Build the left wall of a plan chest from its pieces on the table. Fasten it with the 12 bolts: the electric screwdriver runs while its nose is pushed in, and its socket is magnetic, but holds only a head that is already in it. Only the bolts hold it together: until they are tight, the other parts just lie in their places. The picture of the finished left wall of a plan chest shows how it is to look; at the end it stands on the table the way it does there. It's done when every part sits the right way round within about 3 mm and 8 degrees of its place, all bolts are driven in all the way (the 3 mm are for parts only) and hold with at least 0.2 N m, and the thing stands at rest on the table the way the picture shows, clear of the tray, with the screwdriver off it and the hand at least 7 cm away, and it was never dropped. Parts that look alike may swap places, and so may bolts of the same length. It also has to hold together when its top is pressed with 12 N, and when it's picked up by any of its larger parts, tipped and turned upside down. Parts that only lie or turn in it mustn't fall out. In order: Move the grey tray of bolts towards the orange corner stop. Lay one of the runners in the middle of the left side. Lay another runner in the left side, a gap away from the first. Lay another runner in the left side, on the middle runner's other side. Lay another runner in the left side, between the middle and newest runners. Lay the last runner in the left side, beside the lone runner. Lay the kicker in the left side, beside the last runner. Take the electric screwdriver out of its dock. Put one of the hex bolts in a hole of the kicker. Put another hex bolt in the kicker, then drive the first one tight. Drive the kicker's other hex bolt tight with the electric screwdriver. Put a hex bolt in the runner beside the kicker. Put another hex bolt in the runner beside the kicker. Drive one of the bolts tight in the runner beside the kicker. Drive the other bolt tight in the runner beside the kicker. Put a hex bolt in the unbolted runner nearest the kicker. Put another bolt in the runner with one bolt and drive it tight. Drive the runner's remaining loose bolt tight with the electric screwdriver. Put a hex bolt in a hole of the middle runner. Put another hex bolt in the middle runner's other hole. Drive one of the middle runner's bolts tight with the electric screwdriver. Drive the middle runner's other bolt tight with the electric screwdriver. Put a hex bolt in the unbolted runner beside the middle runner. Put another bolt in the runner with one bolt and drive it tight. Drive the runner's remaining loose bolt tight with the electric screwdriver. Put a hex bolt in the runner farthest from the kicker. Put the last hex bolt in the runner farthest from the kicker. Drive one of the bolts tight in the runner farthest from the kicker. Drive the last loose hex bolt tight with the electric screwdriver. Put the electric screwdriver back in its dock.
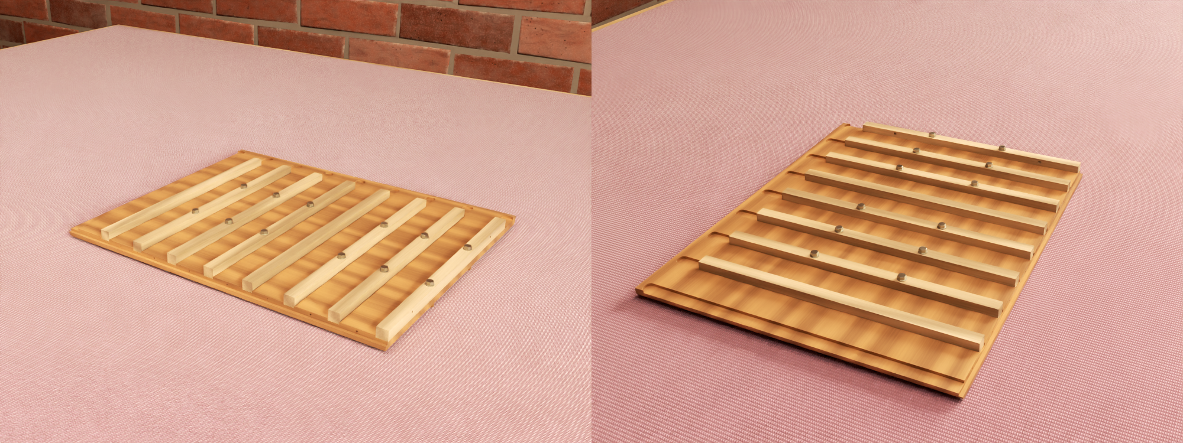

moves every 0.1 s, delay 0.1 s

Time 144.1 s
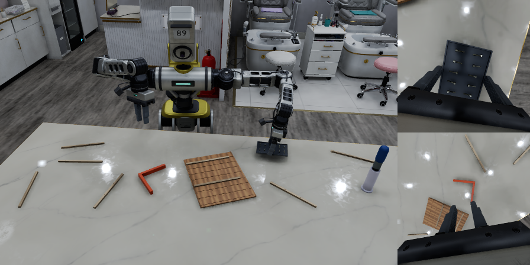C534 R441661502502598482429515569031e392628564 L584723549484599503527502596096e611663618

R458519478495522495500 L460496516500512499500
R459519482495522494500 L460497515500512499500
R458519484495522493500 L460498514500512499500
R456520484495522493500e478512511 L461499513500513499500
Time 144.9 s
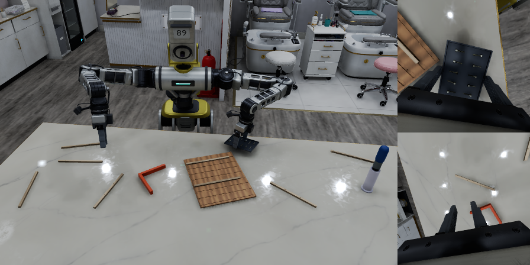C534 R404679486505594465492535593031e373640572 L548723561489599508560500580096e608670602

R456519496495522491500 L458497506500513500500
R455517497495522490500 L458497504500513499500
R454516500495521489500 L457498503500513500500
R455517504495521489500 L457499502501513500500e469513454
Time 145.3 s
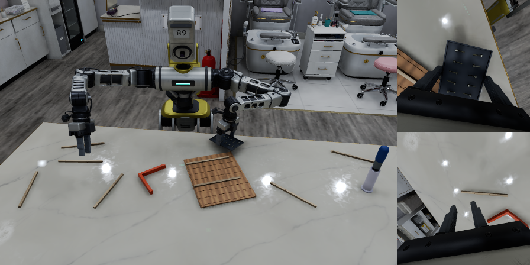C534 R384687485505590457529540587031e365648579 L530723564492599510575500566096e599678582

R456518507495521489500 L457498500501512500500
R457519508496520489500 L458496499500512500500
R456519510496519488500 L458496499500513500500
R455519513496519488500 L459497498501513500500
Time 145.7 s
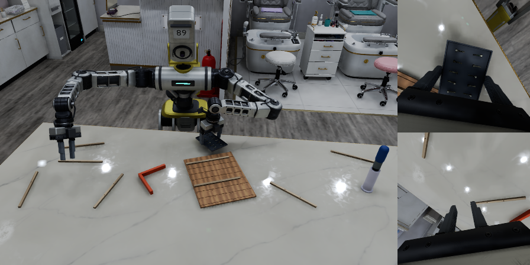C534 R365695487506586449560537571031e358654589 L511723564494599512586499551096e582682564

R454519515496518488500 L458498496501512501500
R457517514496518488500 L458498494501512501500
R458516514496518487500 L458498494500512501500
R458517514496517487500 L459499494500512501500
